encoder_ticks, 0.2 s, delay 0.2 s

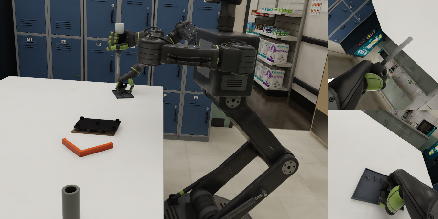R joints 21 99 -58 103 95 -14 10, 378 -486 0, 1 17 -98, 100 -7 0, 1, tips 17 35 106, 18 59 108, 6 43 74, -10 40 66, -21 39 60. L joints 91 -5 -86 103 10 -94 -9, 502 -135 321, 92 38 -5, -37 91 17, 0, tips 35 -66 102, 20 -37 69, 5 -36 69, -9 -31 66, -21 -29 65. Torso joints 338. Base. Camera 553 1269 507, -22 -92 -31, -98 21 7
2282,3175,1387,3225,3126,1893,2166,1,17,35,106,18,59,108,6,43,74,-10,40,66,-21,39,60,3088,1990,1072,3215,2162,980,1946,0,35,-66,102,20,-37,69,5,-36,69,-9,-31,66,-21,-29,65,338,0,0,2048

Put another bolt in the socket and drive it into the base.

2281,3172,1385,3222,3127,1896,2163,0,18,38,105,19,56,107,6,43,74,-10,40,64,-21,39,58,3088,1990,1076,3214,2166,980,1945,0,33,-70,99,22,-46,56,5,-43,57,-10,-42,49,-23,-40,46,338,0,0,2048
